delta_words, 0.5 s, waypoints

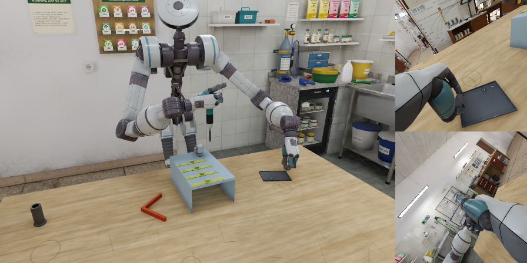R 104 314 1281, 61 -4 79, 79 -3 -61, 0, tips 84 118 98, 32 50 83, 7 49 83. L 457 703 1230, -15 99 -6, -14 4 99, 0, tips 24 -50 133, 28 -66 135, 9 -55 81. Base. Camera 752, 0 37 93, 100 1 0

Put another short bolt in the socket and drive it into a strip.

R right 45 up 4 near 8 tipnear 1 cw 1t500500500i500502493m501503493 L left 41 up 43 near 9 tipaway 1 tipleft 19t501497499i500502499m500500500 B500500500
